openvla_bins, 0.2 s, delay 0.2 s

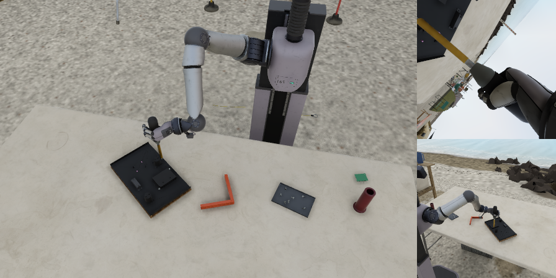R -237 -33 1236, -81 -25 53, -54 65 -53, 0, tips 13 34 101, 17 39 104, 4 35 101, -11 38 102. Base. Camera 1125, -1 -65 -76

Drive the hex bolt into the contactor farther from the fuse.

127 136 137 128 128 128 0 128 128 128 128 128 128 128 128 128 128 128 128 128 128 128
